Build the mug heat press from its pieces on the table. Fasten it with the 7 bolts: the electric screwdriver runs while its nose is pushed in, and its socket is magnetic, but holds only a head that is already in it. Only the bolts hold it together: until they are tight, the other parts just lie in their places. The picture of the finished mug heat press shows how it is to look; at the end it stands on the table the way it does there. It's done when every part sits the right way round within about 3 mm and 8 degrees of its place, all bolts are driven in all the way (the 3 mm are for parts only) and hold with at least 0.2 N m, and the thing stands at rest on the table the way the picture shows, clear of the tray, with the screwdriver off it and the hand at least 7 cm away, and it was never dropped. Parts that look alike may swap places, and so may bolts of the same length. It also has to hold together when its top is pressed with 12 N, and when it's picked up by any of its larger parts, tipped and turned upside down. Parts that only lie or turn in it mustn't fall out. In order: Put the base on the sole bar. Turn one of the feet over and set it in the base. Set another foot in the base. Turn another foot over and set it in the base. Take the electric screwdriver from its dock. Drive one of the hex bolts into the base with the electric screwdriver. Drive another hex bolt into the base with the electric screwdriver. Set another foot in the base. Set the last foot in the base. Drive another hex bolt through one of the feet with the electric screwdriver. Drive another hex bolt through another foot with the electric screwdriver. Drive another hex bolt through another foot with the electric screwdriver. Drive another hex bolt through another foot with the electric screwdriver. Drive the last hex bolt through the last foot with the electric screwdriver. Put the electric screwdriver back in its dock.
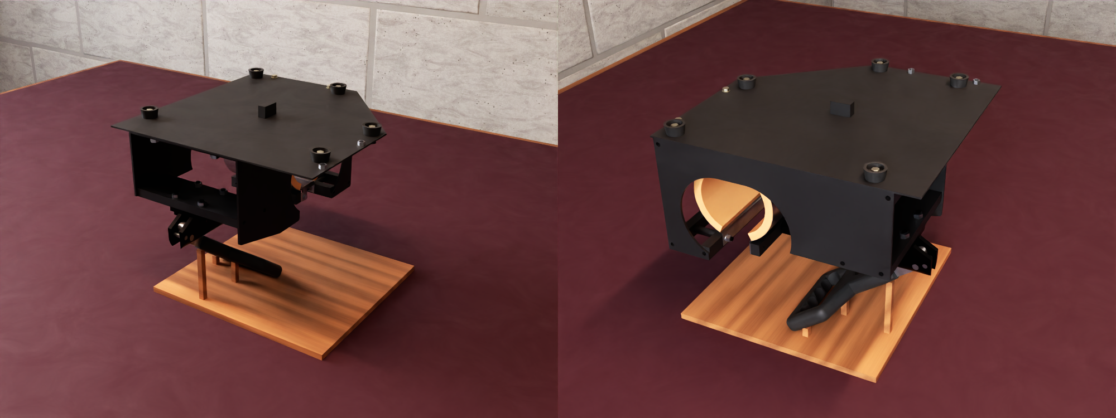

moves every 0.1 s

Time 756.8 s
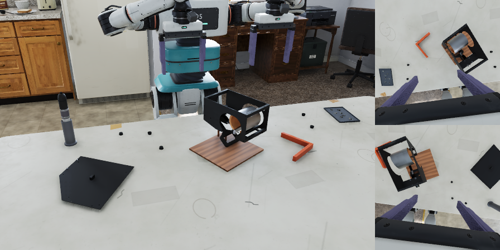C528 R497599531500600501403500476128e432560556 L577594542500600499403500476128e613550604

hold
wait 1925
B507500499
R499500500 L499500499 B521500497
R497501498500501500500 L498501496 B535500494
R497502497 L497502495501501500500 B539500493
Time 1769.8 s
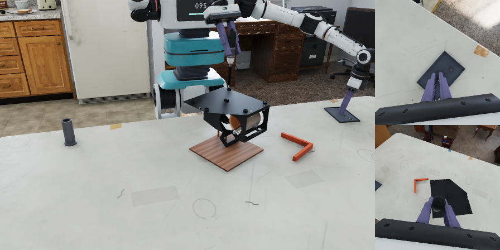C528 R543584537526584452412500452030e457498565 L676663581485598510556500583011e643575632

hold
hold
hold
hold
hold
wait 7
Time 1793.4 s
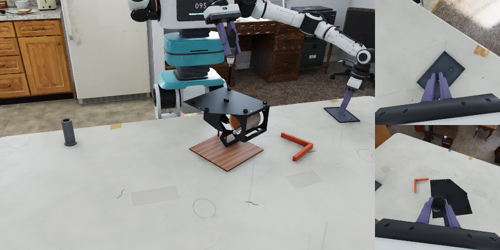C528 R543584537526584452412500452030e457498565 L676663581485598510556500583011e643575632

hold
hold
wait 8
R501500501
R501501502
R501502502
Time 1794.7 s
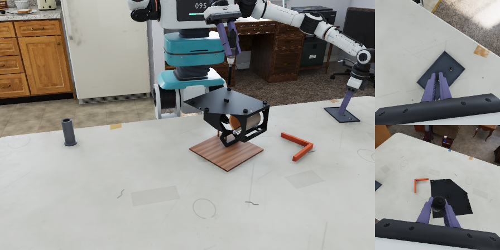C528 R543585537526584452412500452030e457498565 L676663581485598510556500583011e643575632

R500502502
R500503501
R500503501e503498502
R500503501
hold
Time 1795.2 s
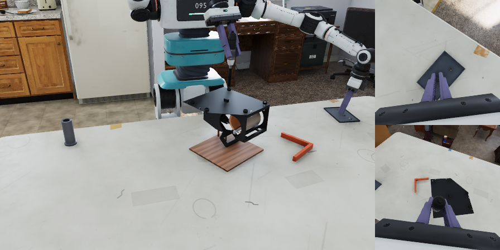C528 R543586538526584452412500452030e458498566 L676663581485598510556500583011e643575632

R500501500
hold
R500501500
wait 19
R500500500
R500498500
hold
R500498499
R500498499
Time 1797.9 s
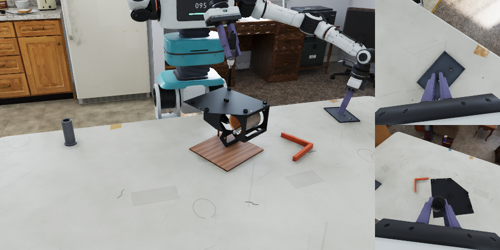C528 R543586538526584452412500452030e458498566 L676663581485598510556500583011e643575632

hold
R500500499
R500501500
R500502500
R501502500
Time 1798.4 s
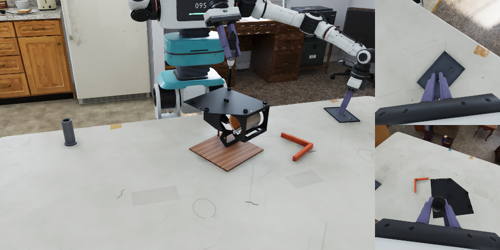C528 R543587537526584452412500452030e458498565 L676663581485598510556500583011e643575632

hold
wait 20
R500500500
R500498500
hold
hold
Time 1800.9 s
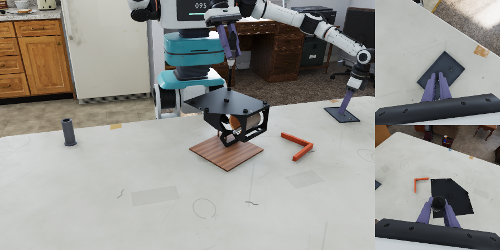C528 R543586537526584452412500452030e458498565 L676663581485598510556500583011e643575632

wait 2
R501500501
R501501501
R500501501
R500501500
R500502500
hold
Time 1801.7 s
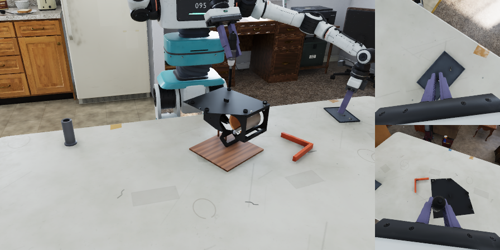C528 R544587538526584452412500452030e459498565 L676663581485598510556500583011e643575632

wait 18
R500501500
R500499500
R500498500
hold
R499498500
hold
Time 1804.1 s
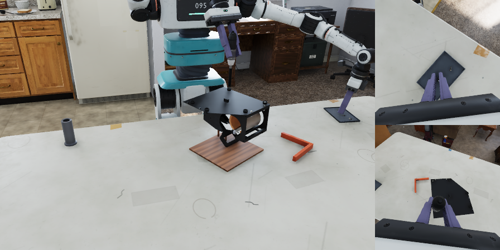C528 R543586538526584452412500452030e458498565 L676663581485598510556500583011e643575632

hold
R500501500
R500502500
R499502501
R499501501
R500500500
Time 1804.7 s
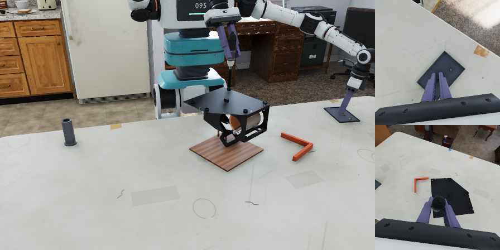C528 R543587538526584452412500452030e458498565 L676663581485598510556500583011e643575632

hold
hold
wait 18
R499500500
hold
R500501501
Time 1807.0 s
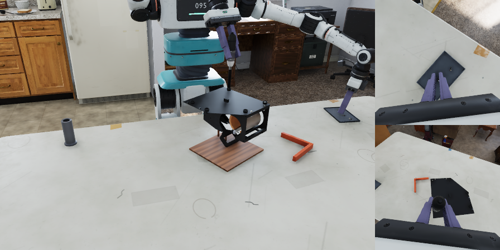C528 R543587537526584452412500452030e458498565 L676663581485598510556500583011e643575632

R501502501
R501502501
R500501500
R500501500
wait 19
R500498501
R499495501
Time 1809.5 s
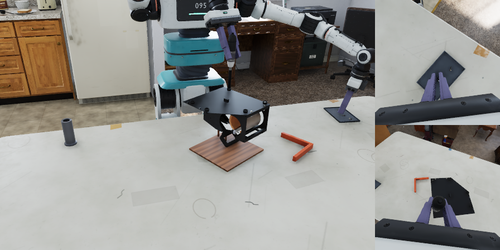C528 R543588538526584452412500452030e459498565 L676663581485598510556500583011e643575632

R499492500
R500491499
R500492498
R500493499e498496504
R500495500
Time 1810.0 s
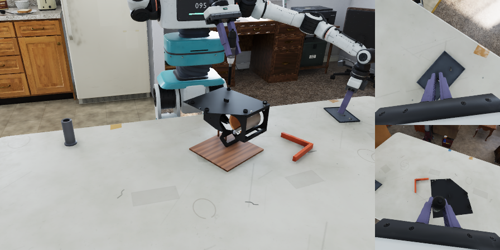C528 R543584537526584452412500452030e457497566 L676663581485598510556500583011e643575632

R500498500
hold
hold
hold
hold
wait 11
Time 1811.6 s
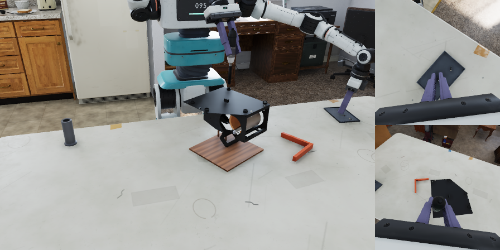C528 R543584537526584452412500452030e457497566 L676663581485598510556500583011e643575632

hold
hold
hold
hold
hold
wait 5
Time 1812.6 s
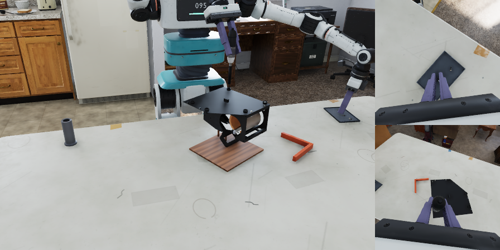C528 R543584537526584452412500452030e457497566 L676663581485598510556500583011e643575632

hold
hold
hold
hold
hold
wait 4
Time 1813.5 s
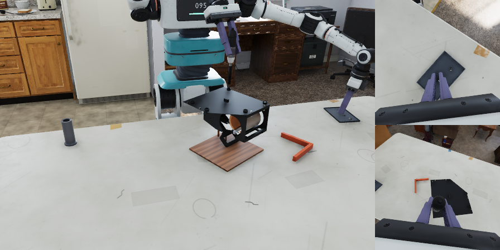C528 R543584537526584452412500452030e457497566 L676663581485598510556500583011e643575632

hold
hold
hold
hold
hold
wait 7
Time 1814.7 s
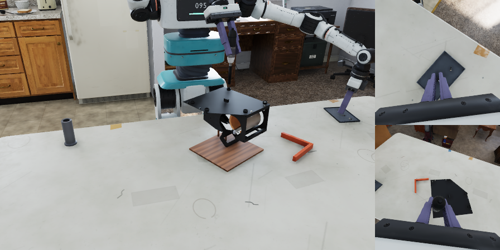C528 R543584537526584452412500452030e457497566 L676663581485598510556500583011e643575632

hold
hold
hold
hold
hold
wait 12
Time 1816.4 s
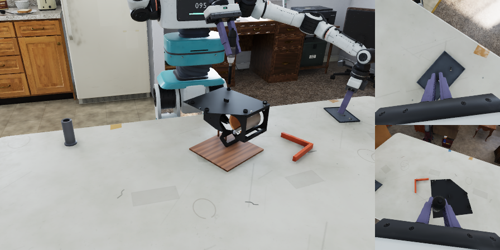C528 R543584537526584452412500452030e457497566 L676663581485598510556500583011e643575632

hold
hold
hold
hold
hold
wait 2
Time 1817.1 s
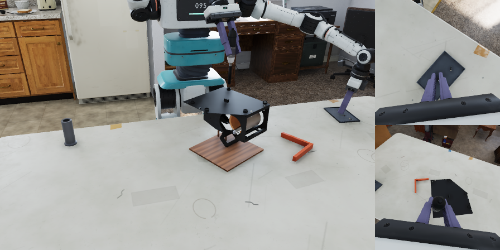C528 R543584537526584452412500452030e457497566 L676663581485598510556500583011e643575632

hold
hold
hold
hold
hold
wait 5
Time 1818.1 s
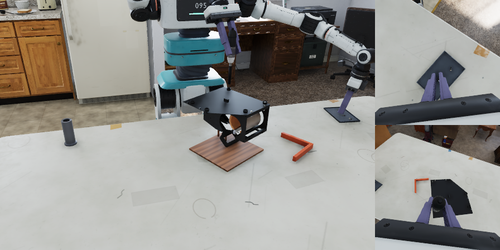C528 R543584537526584452412500452030e457497566 L676663581485598510556500583011e643575632

hold
hold
hold
hold
hold
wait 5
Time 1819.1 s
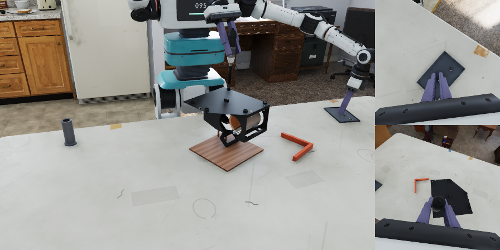C528 R543584537526584452412500452030e457497566 L676663581485598510556500583011e643575632

hold
hold
hold
hold
hold
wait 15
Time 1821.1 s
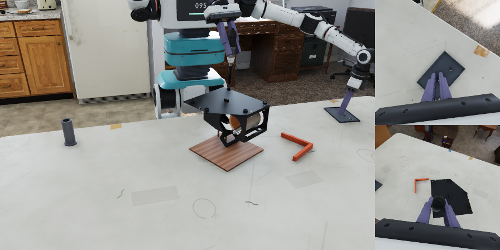C528 R543584537526584452412500452030e457497566 L676663581485598510556500583011e643575632

hold
hold
hold
hold
hold
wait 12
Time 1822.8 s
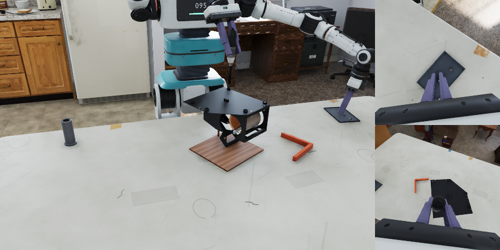C528 R543584537526584452412500452030e457497566 L676663581485598510556500583011e643575632

hold
hold
hold
hold
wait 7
R500501501
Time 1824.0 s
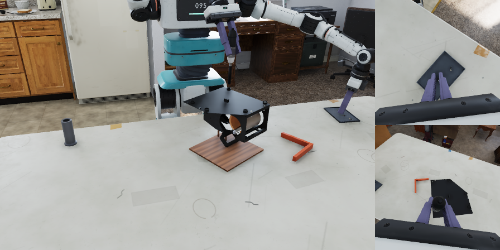C528 R543584537526584452412500452030e457497566 L676663581485598510556500583011e643575632

R499502501
R499503501
R500503501
R500503502
R500503501
